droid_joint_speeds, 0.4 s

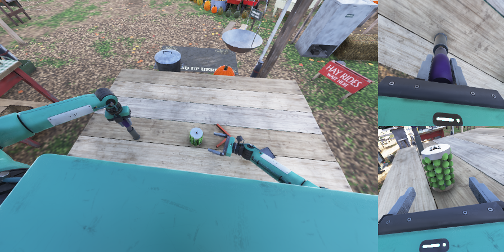R joints 13 41 -54 89 -35 35 -117, 469 -98 73, 26 95 -17, 96 -27 0, 110. L joints 44 72 -66 110 -110 76 -122, 475 422 173, 0 0 -100, 35 -94 0, 34. Torso joints 775. Base. Camera 123 10 791, 52 6 -85, 12 -99 0

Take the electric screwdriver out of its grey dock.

[0.12, -0.19, -0.12, -0.05, -0.12, -0.16, 0.10, 0.00, 0.17, 0.10, 0.13, 0.16, 0.19, 0.25, 0.01, 0.78, 0.000, 0.000, 0.000, 0.000]
